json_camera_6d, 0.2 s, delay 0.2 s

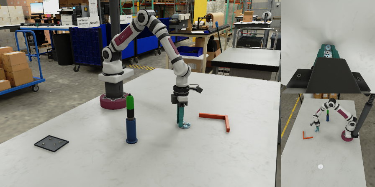R 177 131 1021, 2 94 34, -9 -34 94, 22. Camera 504, -3 -94 -35
{"arm": {"position": [0.177, 0.131, 1.021], "rotation": [-0.996, 0.045, -0.075, -0.086, -0.339, 0.937], "gripper": 0.022}}

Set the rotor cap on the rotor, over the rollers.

{"arm": {"position": [0.190, 0.089, 1.049], "rotation": [-0.981, 0.083, -0.175, -0.192, -0.329, 0.925], "gripper": 0.030}}
